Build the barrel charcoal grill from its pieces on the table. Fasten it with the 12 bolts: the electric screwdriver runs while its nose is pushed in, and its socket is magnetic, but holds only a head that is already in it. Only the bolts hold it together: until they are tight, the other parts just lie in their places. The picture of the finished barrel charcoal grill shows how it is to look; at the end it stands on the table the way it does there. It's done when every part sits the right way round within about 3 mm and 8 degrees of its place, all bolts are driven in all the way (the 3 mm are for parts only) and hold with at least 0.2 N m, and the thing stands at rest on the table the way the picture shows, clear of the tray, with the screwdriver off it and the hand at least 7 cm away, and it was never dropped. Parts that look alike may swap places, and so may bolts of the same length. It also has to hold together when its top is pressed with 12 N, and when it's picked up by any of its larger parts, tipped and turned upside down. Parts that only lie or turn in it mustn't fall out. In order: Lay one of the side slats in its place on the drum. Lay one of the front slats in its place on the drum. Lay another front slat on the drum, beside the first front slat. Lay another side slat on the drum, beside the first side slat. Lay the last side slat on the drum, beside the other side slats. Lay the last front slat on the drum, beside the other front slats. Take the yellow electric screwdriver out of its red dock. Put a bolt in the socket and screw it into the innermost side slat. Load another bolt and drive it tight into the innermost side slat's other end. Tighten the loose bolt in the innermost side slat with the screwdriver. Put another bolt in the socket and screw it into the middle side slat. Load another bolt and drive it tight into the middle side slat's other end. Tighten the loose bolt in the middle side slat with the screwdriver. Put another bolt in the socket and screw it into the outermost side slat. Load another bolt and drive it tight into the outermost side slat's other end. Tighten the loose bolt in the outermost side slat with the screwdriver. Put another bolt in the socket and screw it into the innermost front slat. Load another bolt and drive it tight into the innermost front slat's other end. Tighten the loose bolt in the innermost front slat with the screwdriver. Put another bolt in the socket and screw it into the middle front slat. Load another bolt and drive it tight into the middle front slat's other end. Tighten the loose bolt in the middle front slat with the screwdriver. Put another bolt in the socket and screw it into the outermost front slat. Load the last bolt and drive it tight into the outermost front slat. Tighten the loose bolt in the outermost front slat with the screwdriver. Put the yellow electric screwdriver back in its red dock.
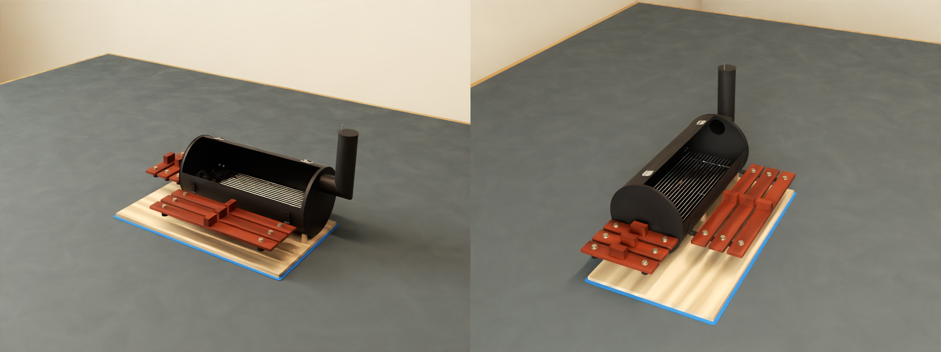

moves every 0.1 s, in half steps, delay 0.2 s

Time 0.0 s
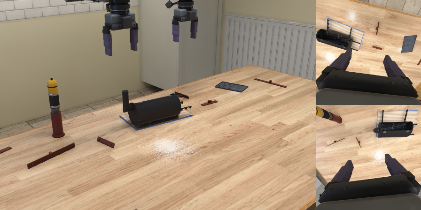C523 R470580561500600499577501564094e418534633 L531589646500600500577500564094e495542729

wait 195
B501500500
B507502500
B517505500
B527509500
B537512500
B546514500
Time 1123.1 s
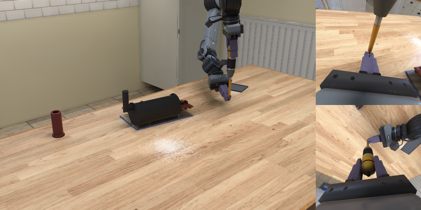C523 R577600621513599500492501600035e505502598 L577649621525544414404501473002e574558724

R503498497499500502500
hold
R504500501
hold
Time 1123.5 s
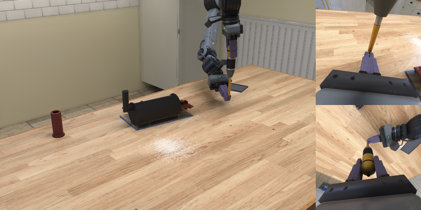C523 R577600621513599501492500600035e506502598 L577649621525544414404501473002e574558724

hold
hold
hold
hold
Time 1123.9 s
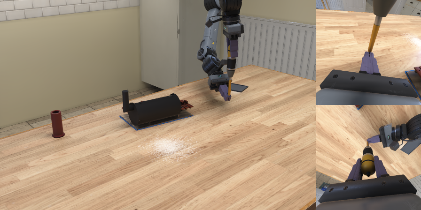C523 R578600621512599501492500600035e506502599 L577649621525544414404501473002e574558724

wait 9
R500500500500496500500
R498500499500486500500
R498500499500478500500
R498500499500476500500e504488500
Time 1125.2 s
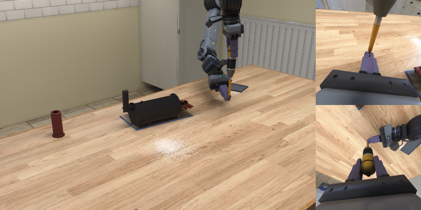C523 R577600621512599502484500599035e506502599 L577649621525544413404501473002e574558724

R500498500500476500500
R500498500500476500500
R499498502499474502500
R499498502497474501500
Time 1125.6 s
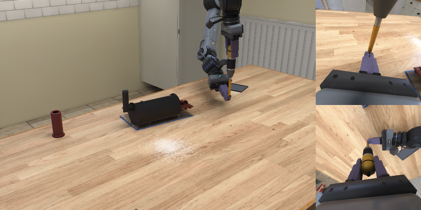C523 R577600621512599504466500594035e506500598 L577649621525544414404501473000e573557723

R500498500500476500500
R499498497500476500500
R500498500500476500500
R502498501500476500500
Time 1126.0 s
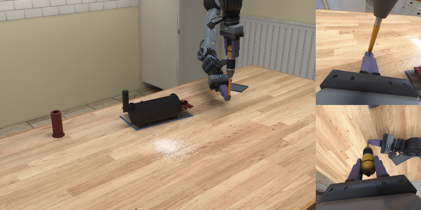C523 R577600621511599506451500587035e507498598 L577649621525544414404501473002e573557724

R502498501500474500500
R500498500498474499500
R500498500498476499500
R500498500500476500500e509486504
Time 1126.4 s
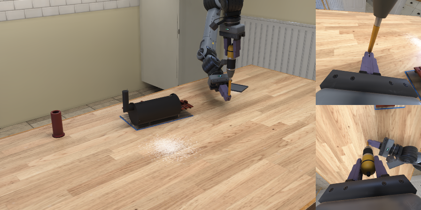C523 R577600621510599508435501576035e508497599 L577649621525544414404501473002e573557724

R500498500499476502500 L500500500498500499500e496500499
R500498500500476500500
R500500500500476500500 L500500500
R500498500500476500500
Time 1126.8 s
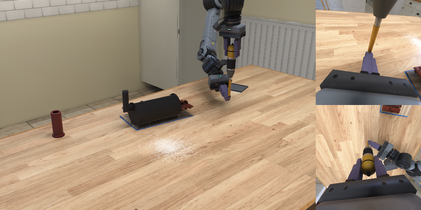C523 R577600621508599510420501561035e510495600 L577649621525543413404501473000e573558723

R500498500500474500500
R500500500500474500500
R500500500500476500500
R500498500498476499500
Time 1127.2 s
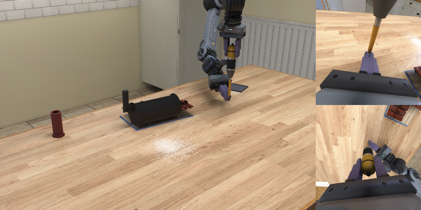C523 R577600621506599511411501546035e512494600 L577649621525543413404501473000e573557723

R500500500500480500500
R500500500500490500500
R500498500
R498498499500500500500
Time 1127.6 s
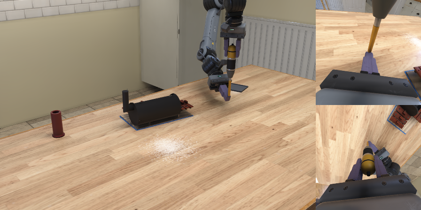C523 R577600621505599511406501533035e513493601 L577649621525543413404501473000e573557723

hold
hold
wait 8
R501498498500506500500
R501498498500514500500
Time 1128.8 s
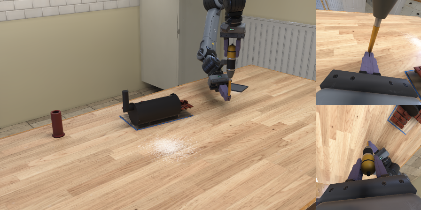C523 R577600621505599511406501533035e513493601 L577649621525543413404501473002e573557723

R503498499500524500500e498500499
R502498501500532500500 Le499500502
R500498500500534500500
R500500500500528500500
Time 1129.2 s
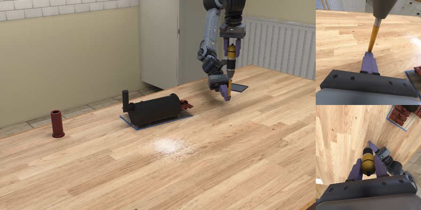C523 R577600621506599510411501546035e512493601 L577649621525543413404501473000e572557723

R501498498500512500500
R501500498500496500500
hold
hold
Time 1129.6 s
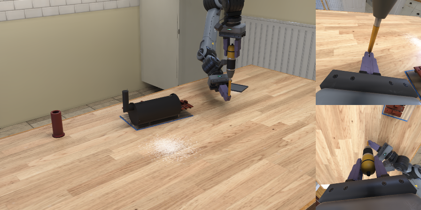C523 R577600621508599509418501558035e510495600 L577649621525543413404501473002e573558723

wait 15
L500500500500500500515
L500500500500500500507
hold
R500498500
hold
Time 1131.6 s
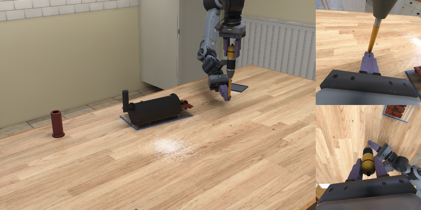C523 R577600621508599509418501557035e511495600 L577650621525543413404501473002e573558723

hold
R500494500 L501500503
R500474500 L496504520
R494452498 L491508544502500501500
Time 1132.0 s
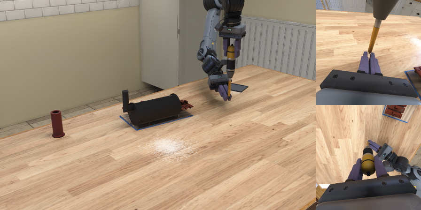C523 R577600621508599509418501557035e510495600 L577649621525543413404501473008e573558724

R466456493500506500500 L493512572506500500500
R432472488500512500500e438478456 L499512590510500502500
R404492486502516501500 L506512599520502504500
R397502483502520501500 L514508602530504505503
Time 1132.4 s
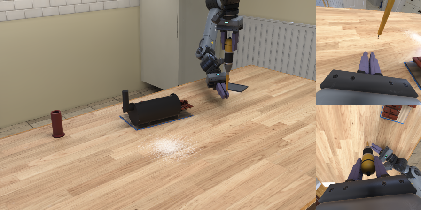C523 R566592619509599508422502562035e502489593 L576652639524549416404502473008e579558735

R395502482502522501500 L523504601536504506500
R398498486500522500500e407492468 L522500603539504505504
R408508488499518502500 L522498603540506507500
R425520490502512501500 L524496604542506508500
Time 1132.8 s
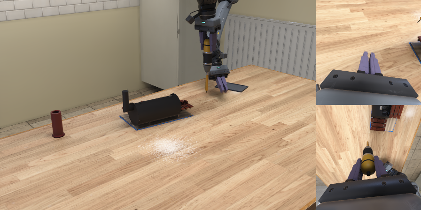C523 R543593615510599507433502574035e481489584 L579652662519571433403505477012e597550752

R455528493502506501500 L526494603542506508500
R483532495 L522494603541506510500
R500524500 L523492606539506509500
R502512501 L523492606538506508500
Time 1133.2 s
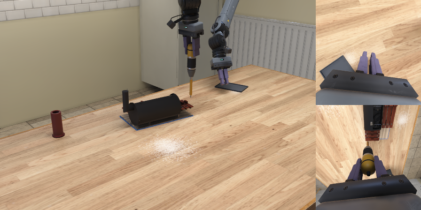C523 R535599614510599507436501577035e472492583 L584651685511590457402504483012e610539763

L519496606536506508500
L519504604534506507500
R501498498 L518524586526504506500
L512542563516502504500
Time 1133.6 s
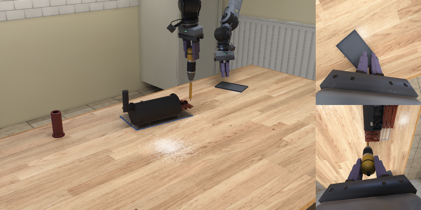C523 R535601614510599508436501577035e472493583 L588651709505598480401503489012e616530771

L504544534509500504500
L502534512
L503520499
L502512501
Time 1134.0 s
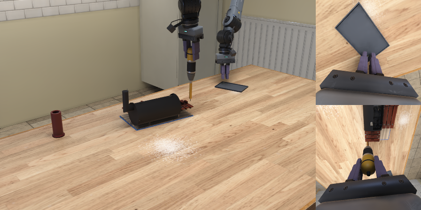C523 R535601614510599507436501577035e472493583 L589658715503599486401501489012e615532770

hold
hold
hold
hold
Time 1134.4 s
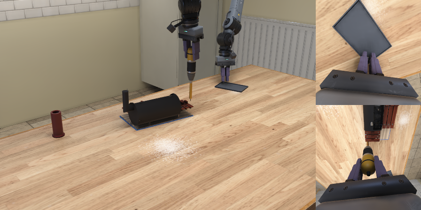C523 R535601614510599507436501577035e472493583 L589660715503599486401501489012e614532769

hold
hold
hold
hold
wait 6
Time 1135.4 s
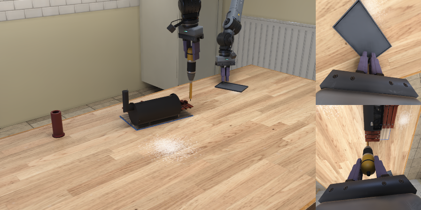C523 R535601614510599507436501577035e472493583 L589660715503599486401501489012e614532769

hold
hold
hold
hold
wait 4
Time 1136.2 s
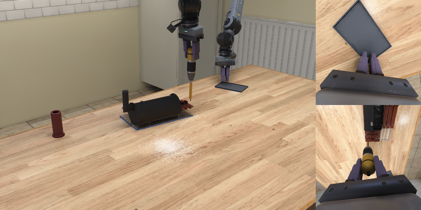C523 R535601614510599507436501577035e472493583 L589660715503599486401501489012e614532769

hold
R500500500
R499506497
R499512497
R499514497
R498512499
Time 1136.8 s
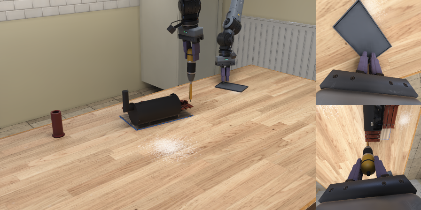C523 R535603614510599508436501577035e472494583 L589660715503599486401501489012e614532769

R500510500
R500506500
R501504498
R501502498
